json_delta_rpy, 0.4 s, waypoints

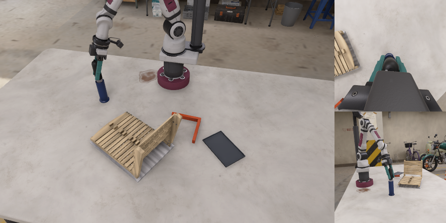R 228 -303 150, 19 -27 -94, -80 -60 1, 31. Camera 993 191 765, -69 -16 -70, -22 98 -1

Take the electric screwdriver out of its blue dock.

{"arm": {"position": {"x": 0.1, "y": 1.0, "z": 7.0}, "rotation": {"roll": 0.3, "pitch": -0.1, "yaw": 0.3}, "grip": 0.00}}
